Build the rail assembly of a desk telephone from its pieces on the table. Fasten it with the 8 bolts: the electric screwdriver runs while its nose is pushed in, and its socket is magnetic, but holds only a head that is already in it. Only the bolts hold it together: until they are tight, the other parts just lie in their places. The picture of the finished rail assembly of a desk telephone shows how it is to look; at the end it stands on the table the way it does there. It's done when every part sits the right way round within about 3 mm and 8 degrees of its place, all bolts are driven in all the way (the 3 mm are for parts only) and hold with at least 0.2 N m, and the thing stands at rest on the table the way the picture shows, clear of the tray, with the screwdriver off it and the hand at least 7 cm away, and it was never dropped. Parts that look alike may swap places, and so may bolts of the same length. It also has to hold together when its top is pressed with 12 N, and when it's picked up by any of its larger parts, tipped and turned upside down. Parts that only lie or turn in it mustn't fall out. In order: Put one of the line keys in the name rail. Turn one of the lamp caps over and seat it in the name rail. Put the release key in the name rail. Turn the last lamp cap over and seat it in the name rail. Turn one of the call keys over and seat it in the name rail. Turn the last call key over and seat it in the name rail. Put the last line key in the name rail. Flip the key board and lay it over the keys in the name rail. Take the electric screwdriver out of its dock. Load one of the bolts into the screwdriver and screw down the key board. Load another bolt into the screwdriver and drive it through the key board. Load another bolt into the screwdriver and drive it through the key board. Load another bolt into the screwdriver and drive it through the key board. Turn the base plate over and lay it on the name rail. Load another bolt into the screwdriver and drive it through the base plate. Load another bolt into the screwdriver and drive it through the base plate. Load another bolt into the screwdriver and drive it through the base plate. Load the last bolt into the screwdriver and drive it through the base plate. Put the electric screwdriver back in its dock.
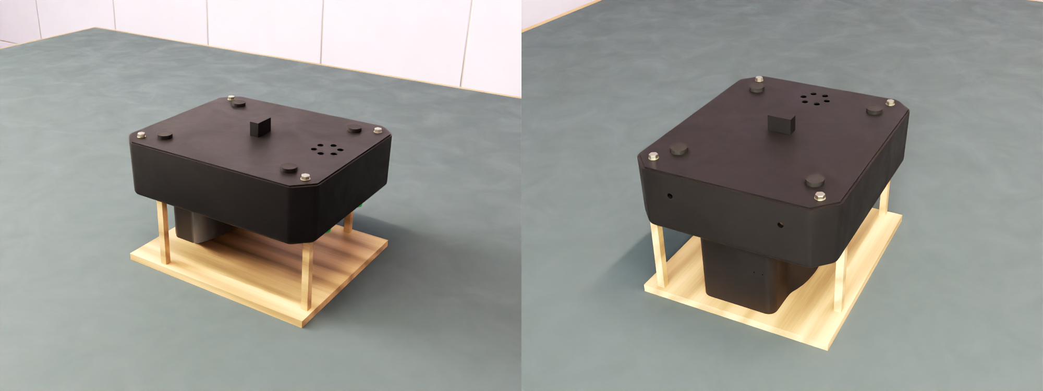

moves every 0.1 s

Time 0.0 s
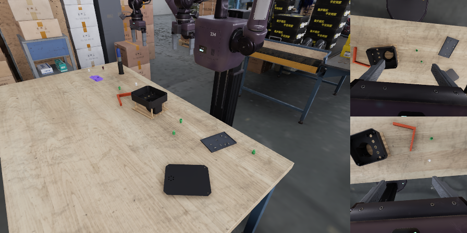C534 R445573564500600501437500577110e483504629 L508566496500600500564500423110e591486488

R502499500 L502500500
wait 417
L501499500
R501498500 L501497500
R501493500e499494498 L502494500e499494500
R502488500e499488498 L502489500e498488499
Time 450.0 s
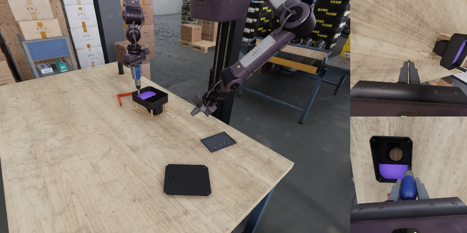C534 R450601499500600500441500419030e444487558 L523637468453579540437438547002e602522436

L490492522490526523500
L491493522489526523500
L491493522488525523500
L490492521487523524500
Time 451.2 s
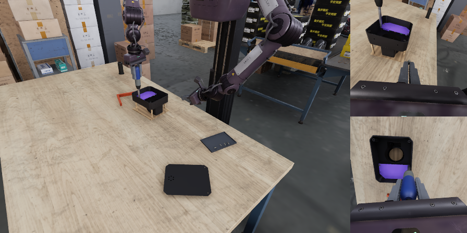C534 R450601499500600500442500419030e444487558 L511628494432544559562491578002e594530438

L496497506495505508500
L499499504498502504500
L500499502
hold
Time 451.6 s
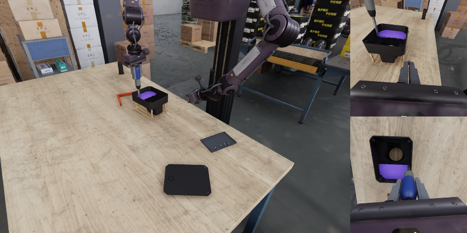C534 R450602499500600500442500419030e444487558 L510627496431541559565500576002e593531438

hold
hold
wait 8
R500501502
R500499503
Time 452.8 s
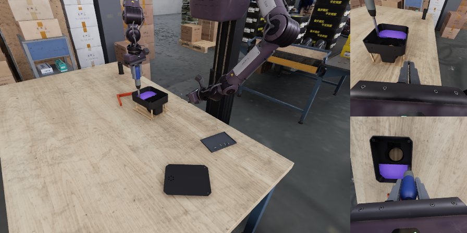C534 R450601499500600500442500419030e444487558 L510627495431541559565500576002e593531438

R502498504499500501500
R505499505498500503500
R507499508496500505500
R509498510494500507500e494506516
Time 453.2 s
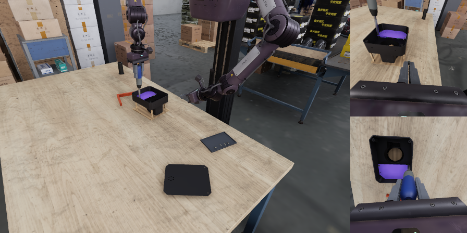C534 R452601501493600495442491419030e443486561 L510627495431541559565500576002e593531438

R511498511493500508500
R512498510493500508500
R512499509494500508500
R512502509494500508500e498509506
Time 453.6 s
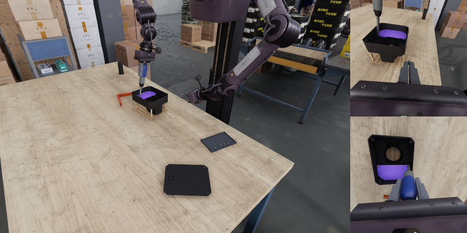C534 R457601505479596484444475421030e441487567 L510627496431541559565500576002e594531438

R511503509494500507500e497514509 Le496499501
R510502508495500505500
R507501506497499503500e499508505
R505500505
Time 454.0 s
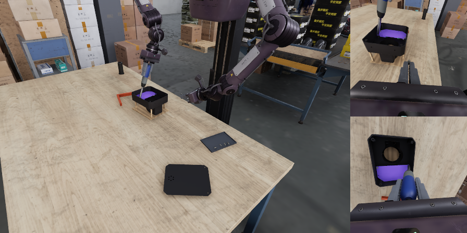C534 R460602507471593477447464423030e440492570 L510627495431541559565500576002e593531438

R502493503501500498500
R500487500503500495500
R495481495506500492500
R489475492508500490500
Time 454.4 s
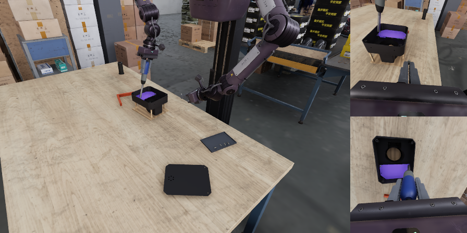C534 R458596506480596483445475421030e440490571 L510627496431541559565500576002e593531438

R497473492507499492500
R512474494504498496500e503485491
R528478495503496498500
R540482495503495498500
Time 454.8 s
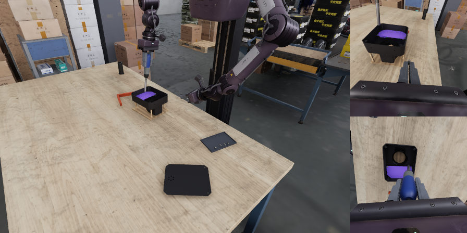C534 R465586503487599490447484417030e441483568 L510627495431541559565500576002e593530438

R546486494503494497500
R548488492504493496500e514493468
R549490492504493496500e517490465
R549490493504493496500
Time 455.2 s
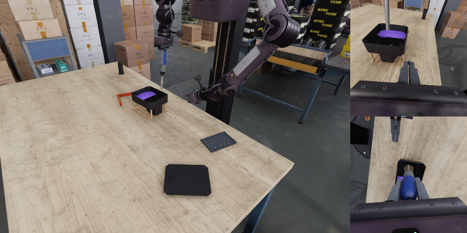C534 R487581499493600495455492411030e447480554 L510627495431541559565500576002e593531438

R547490494504493496500
R545492494503494496500
R539495495502495497500
R532498496502495497500
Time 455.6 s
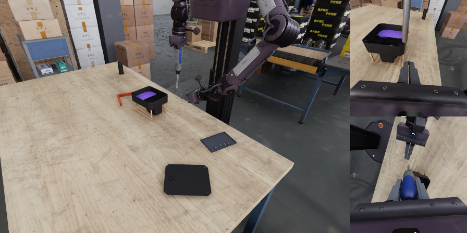C534 R506579496499600499463499407030e455481542 L510627495431541559565500576002e593531438

R521502497
R510506499500499499500
R504507501
R501505502
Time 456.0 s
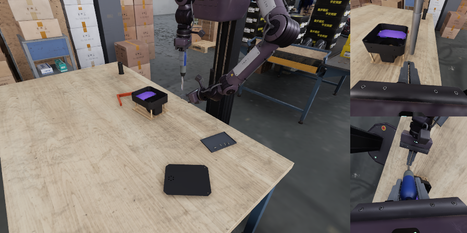C534 R510581495500600500465500406030e458484538 L510627495431541559565500576002e593531438

R500502502
hold
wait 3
L500499501500500500490
hold
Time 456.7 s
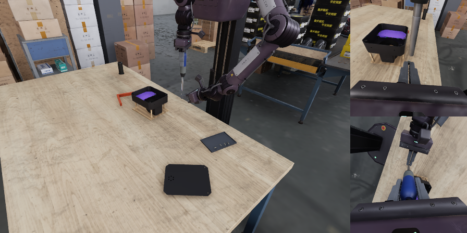C534 R510582495500600500465500406030e458484538 L510627495431541559565500576002e593531438

hold
hold
hold
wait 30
L501498502499500500500
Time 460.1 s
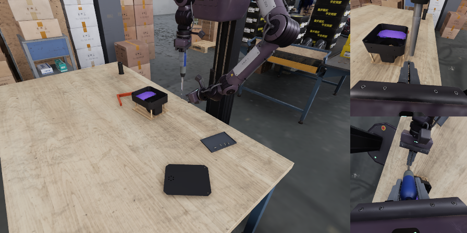C534 R510582495500600500465500406030e458484538 L510627495431541559565500576002e593531438

L501494502
L501491501
L501490500
L501491501
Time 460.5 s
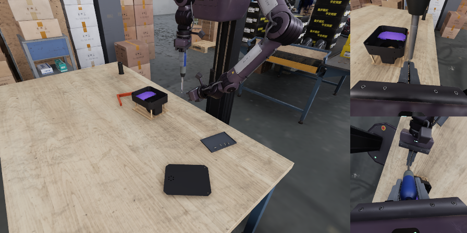C534 R510582495500600500465500406030e458484538 L510624495431542559565500576002e594528437

L501492501
L501494502
L501496501
L501497501
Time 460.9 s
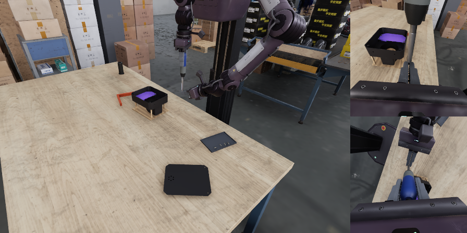C534 R510582495500600500465500406030e458484538 L511622495431542559565500576002e595526436

L501498500
L501498500500500501500
L502498500501500502500
L501499501504500504500
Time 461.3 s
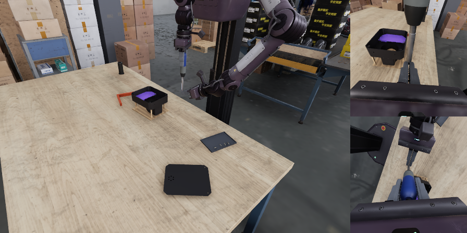C534 R510582495500600500465500406030e457484538 L511621495431540559565501576002e596526436

L499500502507500508500
R500499502501500501500 L499499503508500510500
R500499502 L499499503507500509500
R500499502500504501500 L499499502504500505500
